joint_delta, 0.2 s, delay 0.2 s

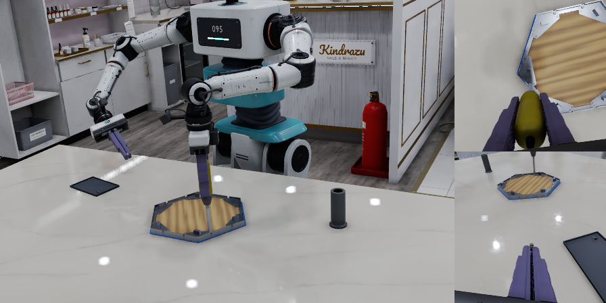R joints 50 69 -87 89 -27 47 -96, 417 -224 73, 15 85 -51, 93 -29 -21, 2. L joints 75 43 -75 66 78 -90 156, 568 343 141, 0 0 -100, -72 -69 0, 34. Torso joints 397. Base. Camera 1464 1359 721, -66 -68 -34, -70 71 -7

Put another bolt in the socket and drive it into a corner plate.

R332497588407693666141498 L496504498505499509553490 B500500500
